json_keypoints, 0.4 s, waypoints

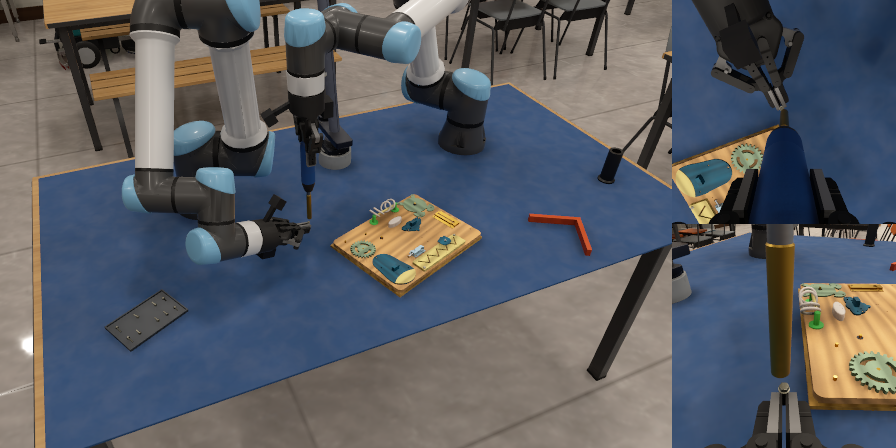R 364 -244 84, -32 88 -35, 94 35 0, 2. L 354 -217 285, -1 0 -100, -100 4 1, 32. Camera 1337 -578 925, -71 31 -63, 40 92 1
{"right": {"points": [402.9, -349.7, 125.8, 353.6, -248.2, 83.5, 374.2, -240.5, 83.5]}, "left": {"points": [354.7, -217.3, 404.6, 327.8, -216.1, 284.8, 379.7, -217.9, 284.4]}}

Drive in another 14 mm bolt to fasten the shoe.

{"right": {"points": [401.0, -347.4, 125.3, 353.4, -245.1, 83.5, 372.2, -238.3, 83.5]}, "left": {"points": [355.1, -217.1, 405.1, 344.2, -216.7, 285.2, 364.2, -217.4, 285.0]}}
